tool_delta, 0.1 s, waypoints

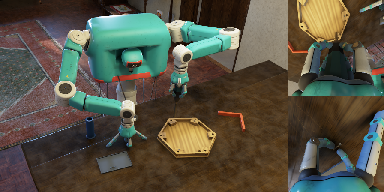R -41 1103 1128, 0 100 0, 32 0 -95, 12, tips 0 -13 111, 96 0 109, 0 13 111, -96 0 108. L 195 862 1232, 0 100 0, -80 0 -60, 26, tips 0 20 121, 20 0 122, 0 -20 122, -20 0 122. Base. Camera 1104, 2 58 81, 100 -4 0

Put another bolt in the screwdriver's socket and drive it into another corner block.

R500500504501500499499t500500499i501500499m500500500r500500500 L499500500500500500485t500471481i460496467m500542463r541496465 B500500500
